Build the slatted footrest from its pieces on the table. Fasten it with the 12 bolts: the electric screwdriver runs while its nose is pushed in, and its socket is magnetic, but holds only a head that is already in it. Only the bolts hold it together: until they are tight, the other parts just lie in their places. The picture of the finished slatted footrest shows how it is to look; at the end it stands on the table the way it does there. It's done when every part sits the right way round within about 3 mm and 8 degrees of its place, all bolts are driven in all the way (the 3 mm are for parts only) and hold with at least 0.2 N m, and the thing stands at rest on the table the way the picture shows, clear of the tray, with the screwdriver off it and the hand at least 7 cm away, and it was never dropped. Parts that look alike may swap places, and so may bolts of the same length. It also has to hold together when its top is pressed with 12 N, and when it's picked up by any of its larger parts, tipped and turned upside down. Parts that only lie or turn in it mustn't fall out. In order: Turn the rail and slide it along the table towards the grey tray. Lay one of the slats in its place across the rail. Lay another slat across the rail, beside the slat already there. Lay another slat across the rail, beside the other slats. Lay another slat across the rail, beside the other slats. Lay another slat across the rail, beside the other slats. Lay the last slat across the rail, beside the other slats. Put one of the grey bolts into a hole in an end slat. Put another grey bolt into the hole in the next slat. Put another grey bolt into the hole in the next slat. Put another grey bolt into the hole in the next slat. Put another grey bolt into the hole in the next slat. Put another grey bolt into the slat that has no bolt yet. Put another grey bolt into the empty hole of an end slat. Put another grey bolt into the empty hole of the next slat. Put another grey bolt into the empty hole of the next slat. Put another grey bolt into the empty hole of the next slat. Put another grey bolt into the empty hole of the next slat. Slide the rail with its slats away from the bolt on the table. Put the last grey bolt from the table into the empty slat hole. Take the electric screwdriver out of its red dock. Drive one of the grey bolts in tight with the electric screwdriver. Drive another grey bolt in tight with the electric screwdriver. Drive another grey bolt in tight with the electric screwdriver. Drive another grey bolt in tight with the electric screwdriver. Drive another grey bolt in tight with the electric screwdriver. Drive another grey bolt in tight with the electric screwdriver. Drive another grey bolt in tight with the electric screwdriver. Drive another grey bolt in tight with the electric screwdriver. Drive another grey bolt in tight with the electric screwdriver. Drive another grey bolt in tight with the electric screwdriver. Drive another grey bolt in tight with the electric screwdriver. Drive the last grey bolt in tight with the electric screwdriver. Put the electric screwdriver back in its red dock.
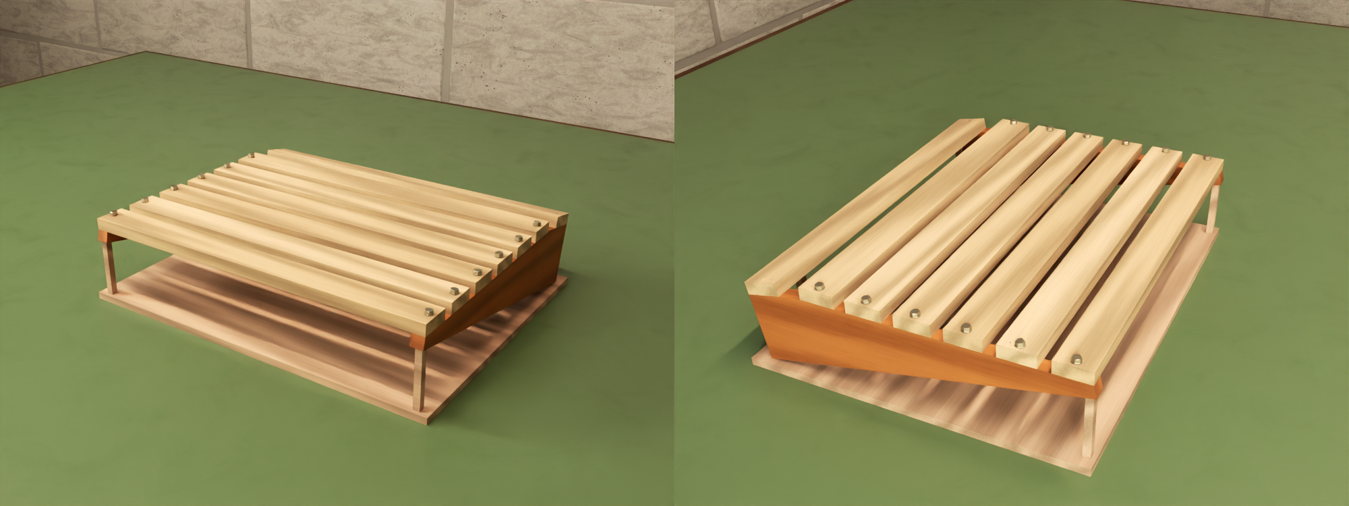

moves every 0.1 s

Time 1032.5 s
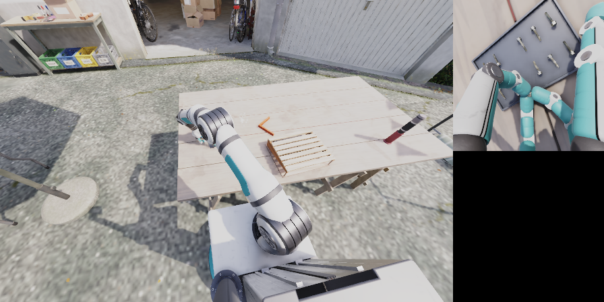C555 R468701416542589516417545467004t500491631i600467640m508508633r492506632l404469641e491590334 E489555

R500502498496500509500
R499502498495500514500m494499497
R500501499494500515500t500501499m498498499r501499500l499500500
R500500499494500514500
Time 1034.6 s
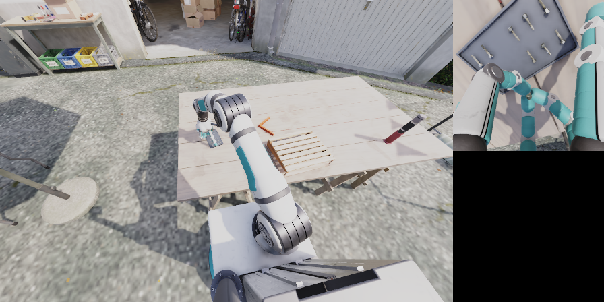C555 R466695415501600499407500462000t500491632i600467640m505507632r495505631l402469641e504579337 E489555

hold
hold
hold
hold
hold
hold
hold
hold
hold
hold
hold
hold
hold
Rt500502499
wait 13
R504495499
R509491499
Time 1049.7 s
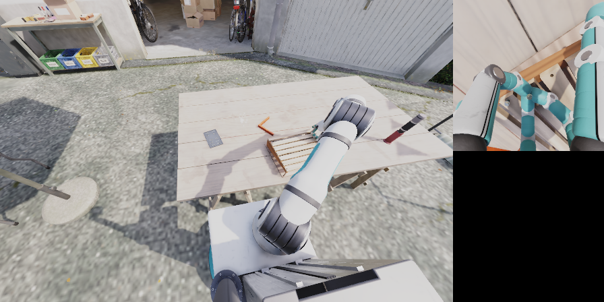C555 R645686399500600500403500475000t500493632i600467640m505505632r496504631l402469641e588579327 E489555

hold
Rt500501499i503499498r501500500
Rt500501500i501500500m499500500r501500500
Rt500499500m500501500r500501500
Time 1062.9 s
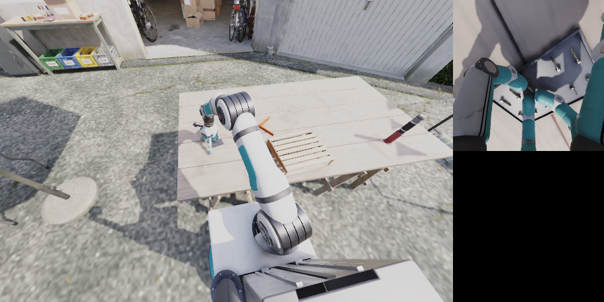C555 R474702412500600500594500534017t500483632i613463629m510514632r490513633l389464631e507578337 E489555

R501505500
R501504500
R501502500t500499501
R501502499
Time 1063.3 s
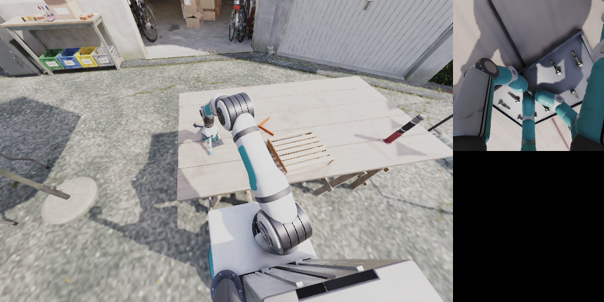C555 R474704412500600500594500534017t500484631i613463629m510514632r490513632l389464631e507579338 E489555

Rt500501502m499498500r502497500l499499498
R500502499t500503502m497496500
hold
R500502498t500500501i499500501m499499499r501499499l497500498
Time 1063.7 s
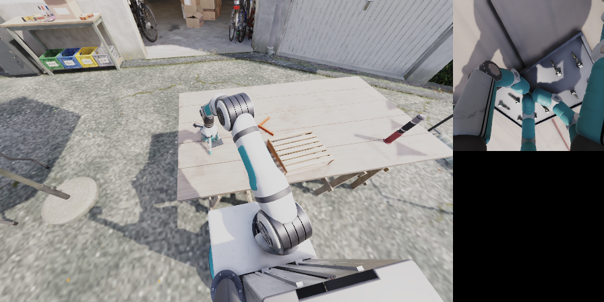C555 R473704412500600500594500534009t500488631i613463629m507510632r492511632l391464633e507579338 E489555

Rt500502499i495502504m498497498r502497498l499500499
R501502499t500503498i494502505m497496497r503495497l503501502
Rt500501500i494502505m499498499r502497499l506502505
Ri494502505r502499500l506502505
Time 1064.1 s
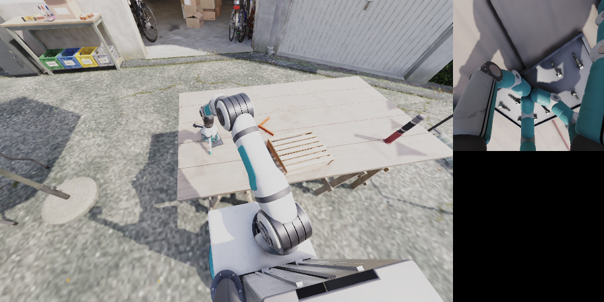C555 R473704412500600500594500534005t500490630i607465634m507508631r493507631l394465635e507580338 E489555

Ri494502505r502501500l506502505
Ri494502505m498500500l504501503
R501500499i495502504l503501502
R501497499i496501503l502501501
R501493499i498501502m499500499r502500499l503501502
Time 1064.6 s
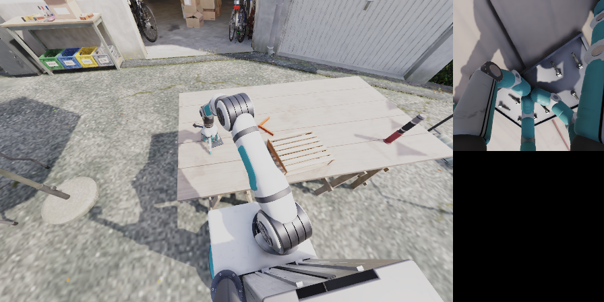C555 R473704412500600500594500534005t500490630i605466636m507509631r493508631l396466636e507579338 E489555

R501488499i498501502m498499499r502499499l504501503
R503487501500500501500i499500500l504501503
R506492504498500505500i502499499l503501502
R511498509495499510500
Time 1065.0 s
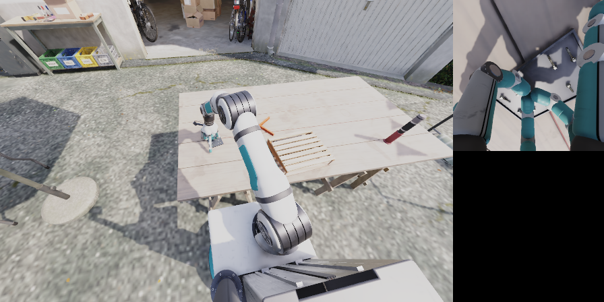C555 R474700413497600499594503534005t500490630i602467639m507508631r493508631l400467639e508577338 E489555

R517499515493498516500
R520500518492498520500
R518500518493498519500
R513502513495499514500
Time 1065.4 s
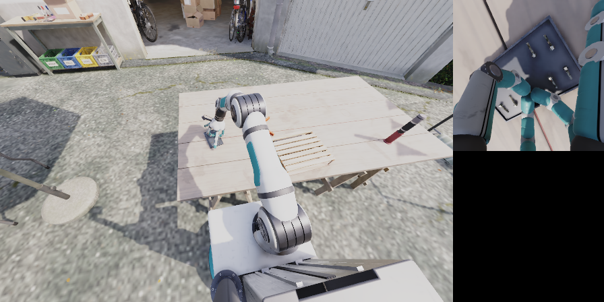C555 R480700419473595488589530535005t500490630i604466637m507508631r493508631l401468640e518584344 E489555

R508503507497499508500t500501500
R504502503499500504500
hold
R501499499m498499499r502499499
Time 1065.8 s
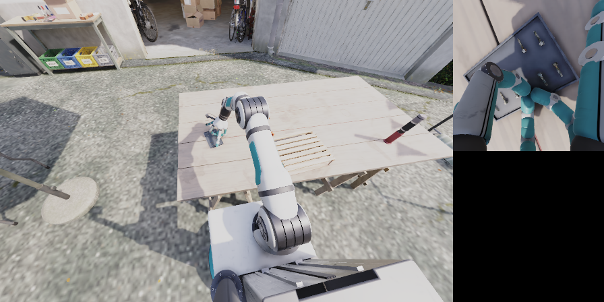C555 R482701422465593485586538534005t500491630i604466637m507508631r493508631l401468640e522588346 E489555

hold
hold
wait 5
Rr503499499
hold
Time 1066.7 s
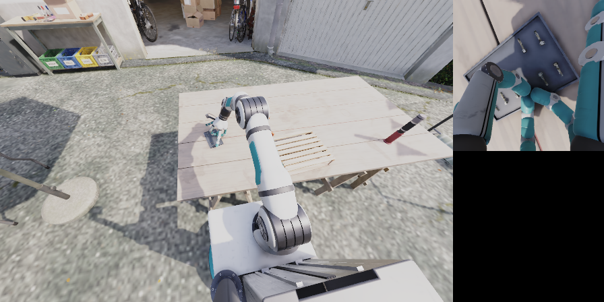C555 R482701421466593486586537534004t500491630i604466637m507508632r493507631l401468640e521588346 E489555

hold
hold
hold
R501500500
R502502500i501500499l501500500
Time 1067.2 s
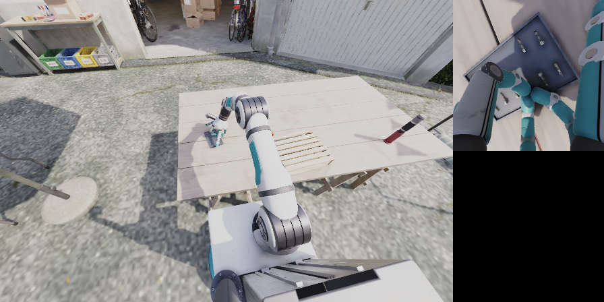C555 R482701422466593486586537534004t500490630i604466637m507508632r493507632l401468640e521588346 E489555

R502503500l502501501
R501503499i499500500l503501502
R501503499l503501502
R503503500
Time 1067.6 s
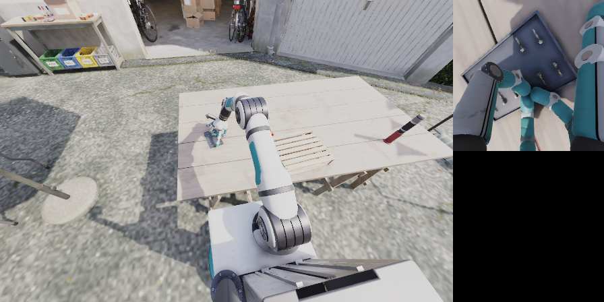C555 R482702422466593486586537535003t500490631i600467640m507507631r493506631l403469641e521588347 E489555

R504502501m497501500r502501500
R505500501499499503500m497502500
R505497501498499504500
R505496501498500505500i505499496
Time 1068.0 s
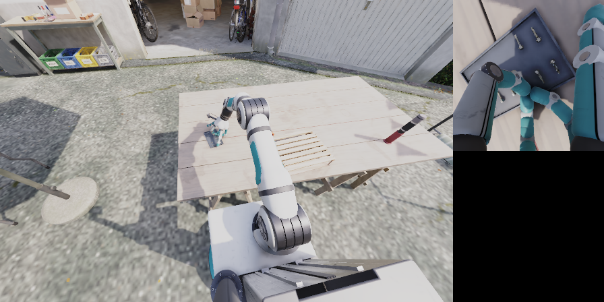C555 R483702423463592484585540535003t500491630i598468641m507507631r493506631l404469642e523590347 E489555

R505495501498500505500l499500499
R507495501
R506497501r503500499
R503500500501500499500
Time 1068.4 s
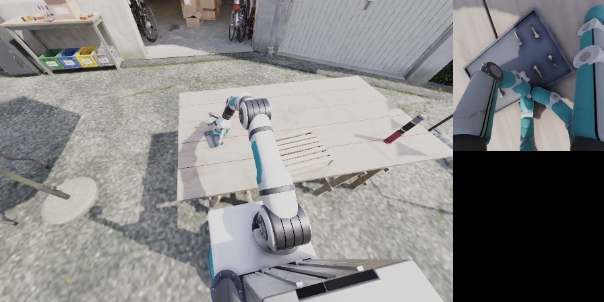C555 R485701423459590483583544534005t500491630i598468641m508508632r492507632l404469641e525590348 E489555

R502503499502500495500m497499499
R502503499504500489500i506498496r503500499
R502502500506500486500
R502501500507501486500l499500500
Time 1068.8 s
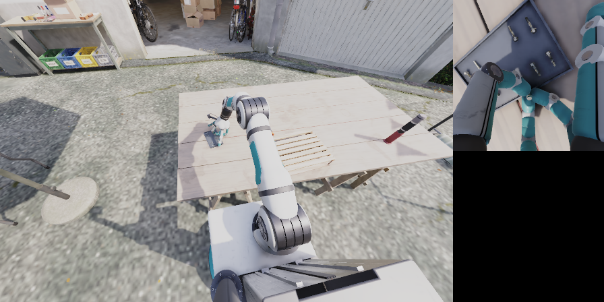C555 R486702423472595488588531536002t500491630i601467639m506508632r495507631l403469641e522588346 E489555

R502501500506500487500
R502500500504500490500
R501500500503500493500
R500497499
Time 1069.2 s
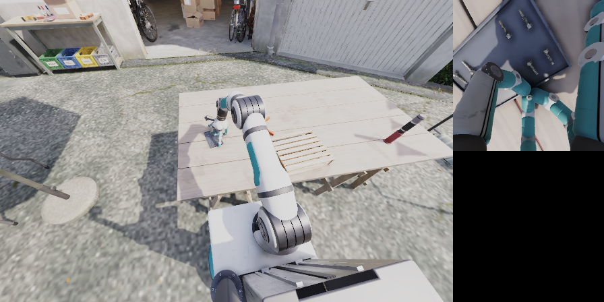C555 R487703424486599494592515537002t500491630i603467638m506507631r495506631l402469641e518585345 E489555

R499494498
R500489498
R500485498501500498500
R500482498504500491500
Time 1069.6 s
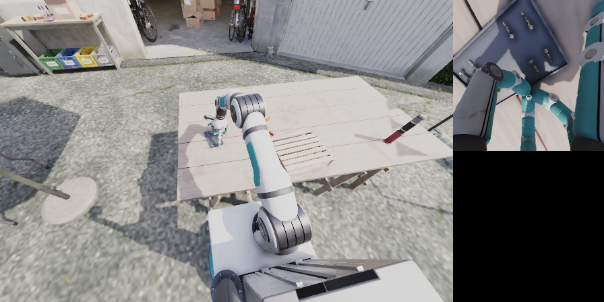C555 R486699423488599495592513537002t500491630i603467638m506507631r495506631l402469641e517582343 E489555

R500483498505500487500
R500488499504500491500
R501496500
hold
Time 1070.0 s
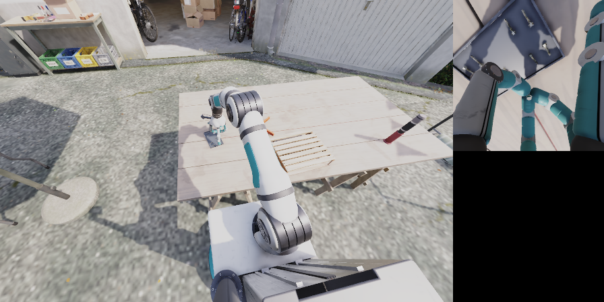C555 R486695423501600500593499538002t500491630i603467638m506507631r495506631l402469641e514579341 E489555

hold
hold
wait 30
R502497499500499500500
R506493498500497500500
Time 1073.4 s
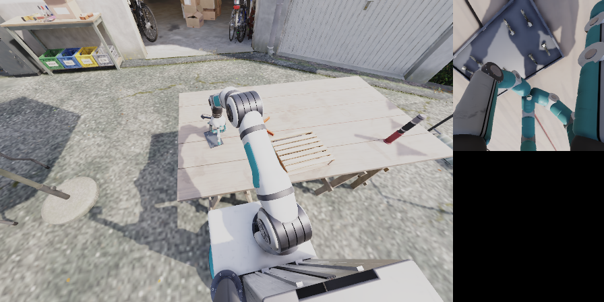C555 R486695423501600500593499538002t500491630i603467638m506507631r495506631l402469641e514579340 E489555

R512486497500494500500
R520479496500490500500
R528473495500486500500
R534467495499482500500
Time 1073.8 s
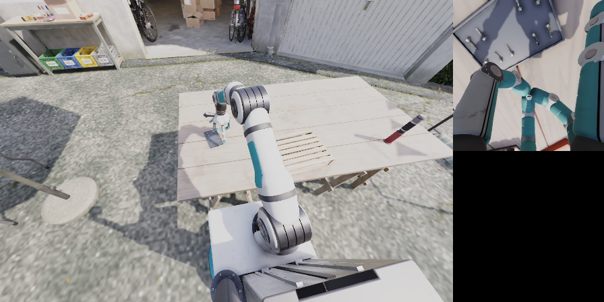C555 R494687422501600500586499551002t500491630i603467638m506507631r495506631l402469641e518572337 E489555

R539465495499479500500
R543467493500478500500
R545472492500477500500
R548480492499475500500
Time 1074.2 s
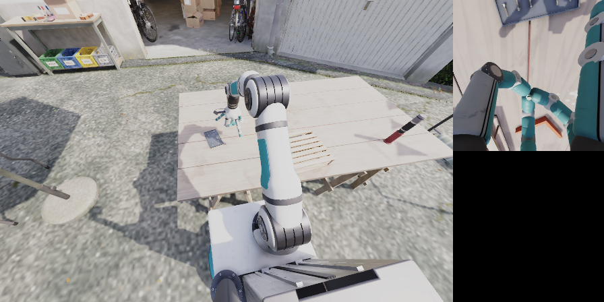C555 R511674419500600500566500576002t500491630i603467638m506507631r495506631l402469641e527561331 E489555

R550488492499473500500
R553495490500472500500
R554498489500472499500
R555499488500472499500
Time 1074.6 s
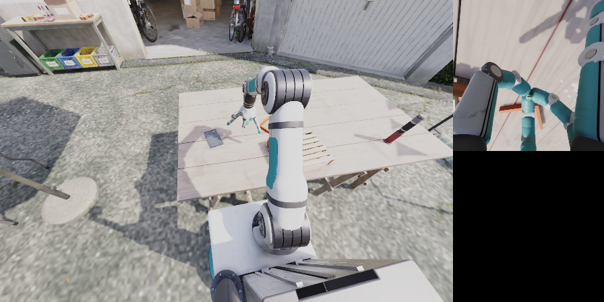C555 R533671415500600500530500595002t500491630i603467638m506507631r495506631l402469641e536556328 E489555

R554498489500471500500
R554498490500471500500
R555498491500471499500
R555499489500471499500
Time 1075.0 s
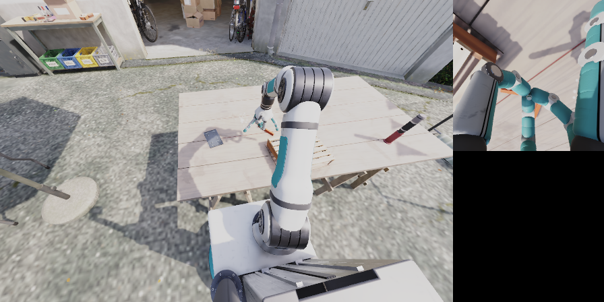C555 R556670411500600500488500599002t500491630i603467638m506507631r495506631l402469641e546553325 E489555

R555500489500471499500
R555500490500471499500
R555500490500471500500
R553500489499471500500
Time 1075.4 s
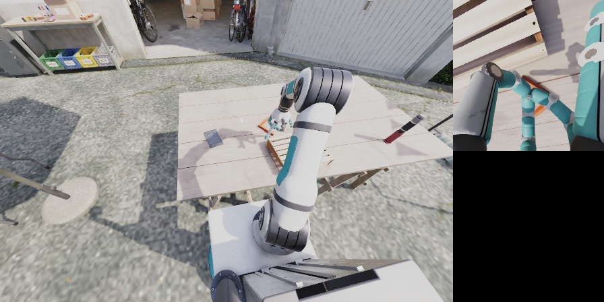C555 R579671407500600500448500585002t500491630i603467638m506507631r495506631l402469641e555554324 E489555

R553499489500471499500
R553498490500471499500
R554498491500471499500
R553499491500471500500
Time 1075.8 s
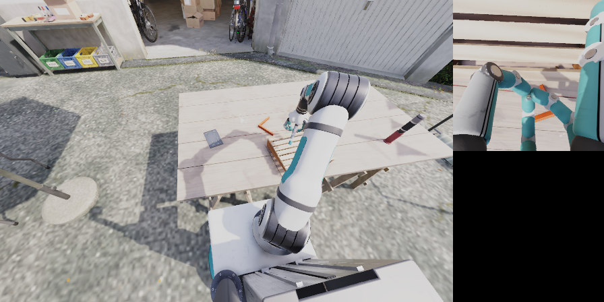C555 R599671403500600499420500560002t500491630i603467638m506507631r495506631l402469641e565556323 E489555

R553499490500472500500
R554499490500472499500
R553500490500471499500
R551504490501472500500
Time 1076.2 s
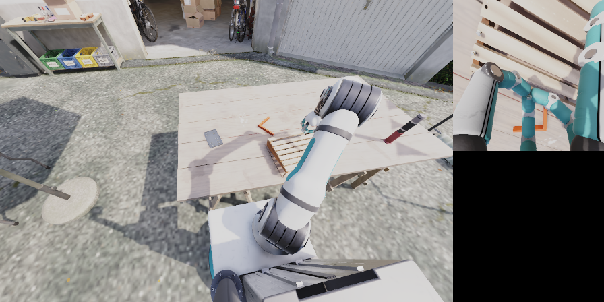C555 R624671398500600499401500517002t500491630i603467638m506507631r495506631l402469641e575562322 E489555

R548508491501473500500
R543511492500476499500
R535511493500481499500
R524510495500487499500
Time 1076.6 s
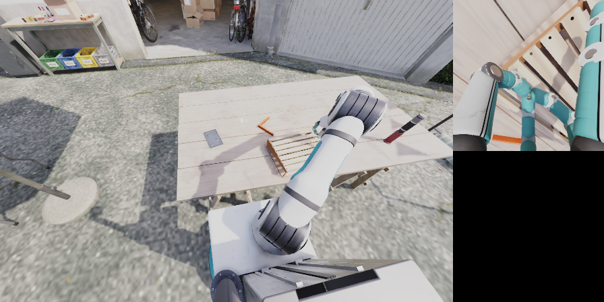C555 R642675395499600499402499483002t500491630i603467638m506507631r495506631l402469641e585570323 E489555

R515507497501492499500
R506503498
hold
hold
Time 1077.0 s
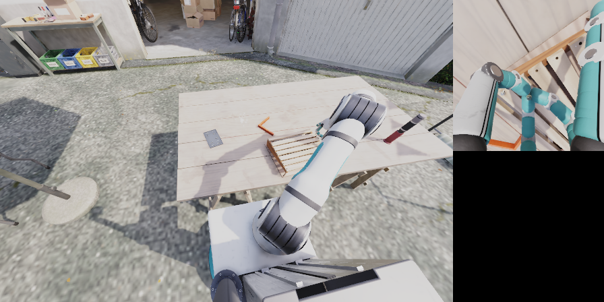C555 R647678394500600500403500475002t500491630i603467638m506507631r495506631l402469641e587573323 E489555

hold
hold
R499499499500499500500
hold
R500499499500500500500
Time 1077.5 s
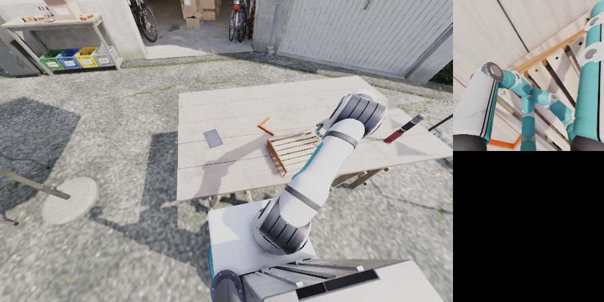C555 R647678394500600500403500475002t500491630i603467638m506507631r495506631l402469641e587573323 E489555

R500498499
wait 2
R499499499
hold
R499501497
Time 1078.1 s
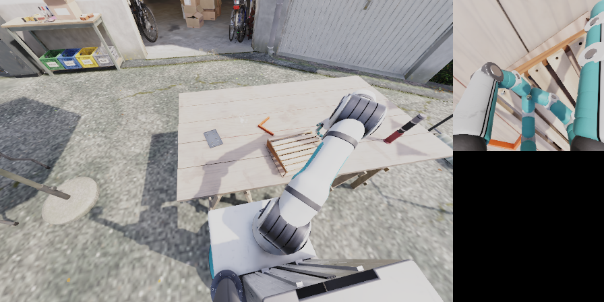C555 R647678394500600500403500475002t500491630i603467638m506507631r495506631l402469641e587573323 E489555

R501505494
R502510491
R502513490
R501513492
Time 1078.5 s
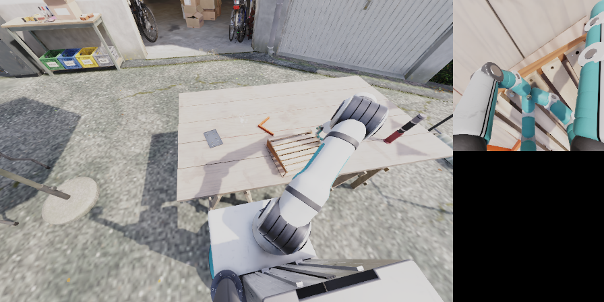C555 R648682391500600500403500475002t500491630i603467638m506507631r495506631l402469641e588573323 E489555

R500510495
R500505497
hold
hold
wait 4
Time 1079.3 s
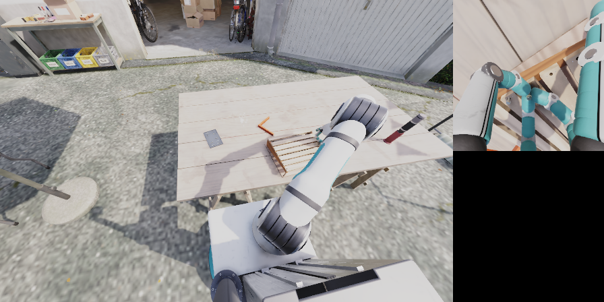C555 R648685390500600499403500475002t500491630i603467638m506507631r495506631l402469641e589574323 E489555

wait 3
R499499499
R499500499
R498502500
R498504500
R499504500
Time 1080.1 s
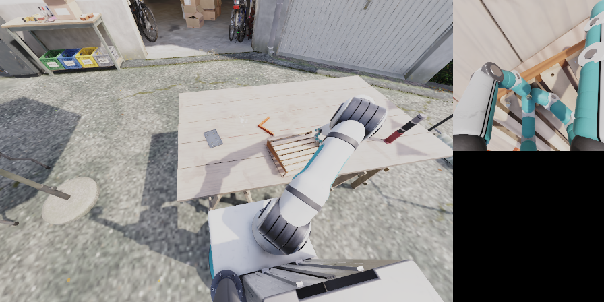C555 R647686391500600499403500475002t500491630i603467638m506507631r495506631l402469641e589574323 E489555

hold
hold
hold
hold
hold
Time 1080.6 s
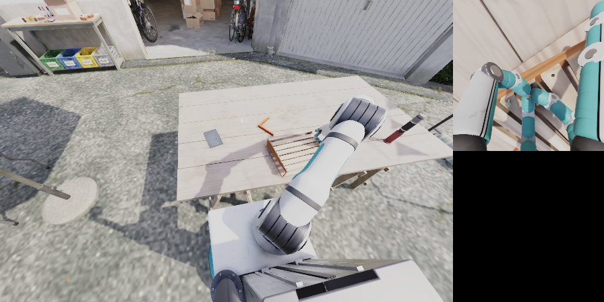C555 R648686391500600499403500475002t500491630i603467638m506507631r495506631l402469641e589575324 E489555

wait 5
Rt500499501i503499497m501501500r499502500l496498497
Rt500495502i507498494m503504501r497505501l489496492
Rt500493502m504506502r495507502l488496491
R499500498t500493502m504506502l489496491
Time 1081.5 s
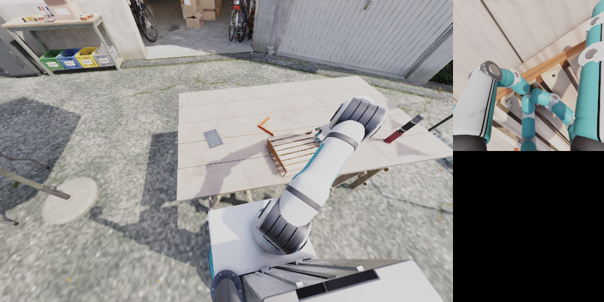C555 R648686391500600500403500475008t500487632i605466636m507509631r493509630l394466635e589575323 E489555

Rt500496501i505498496m504506502l493498494
Rt500499500r498503502
Ri504499497m503505503r498503502
Ri504499496r498503503
